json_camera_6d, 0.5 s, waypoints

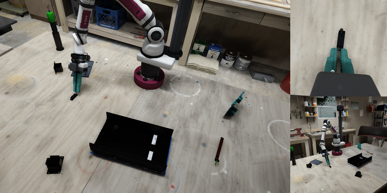R -336 -34 891, -17 94 31, -94 -25 24, 6. Camera 1432, 8 -69 -72
{"arm": {"position": [-0.336, -0.034, 0.891], "rotation": [-0.300, 0.250, -0.920, -0.939, -0.250, 0.238], "gripper": 0.006}}

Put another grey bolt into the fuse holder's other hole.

{"arm": {"position": [-0.339, -0.027, 0.897], "rotation": [-0.304, 0.252, -0.918, -0.938, -0.245, 0.244], "gripper": 0.000}}
